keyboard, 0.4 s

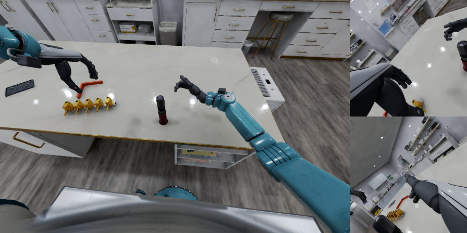R 9 381 386, -94 0 -34, -34 0 94, 0, tips 65 95 80, 23 81 105, 4 84 112. L -304 261 324, 0 100 1, -27 1 -96, 59, tips 15 -10 125, 21 -84 126, 4 -84 126. Base. Camera 533, 0 82 57, 100 0 0

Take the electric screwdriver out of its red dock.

R> a7 r2 s5
